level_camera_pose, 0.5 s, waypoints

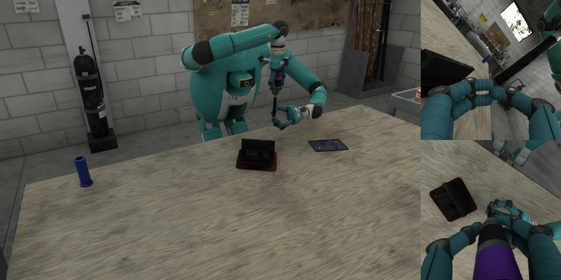R 263 392 1179, 3 100 4, 55 -5 83, 22, tips 0 -21 145, 12 17 146, -12 20 145. L 260 532 1181, -92 -3 -38, -24 -73 64, 0, tips 0 6 129, 12 -5 131, -12 -4 129. Base. Camera 664, -1 47 88, 100 3 0
R566598545503600504555495583022t500500500i500500500m500500500 L565633545408497462476427564000t500500500i500500500m500500500 B500500500

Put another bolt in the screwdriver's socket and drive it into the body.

R566597545504600502589495546007t500530484i500481492m500475488 Lt500498499i500502499m500501500
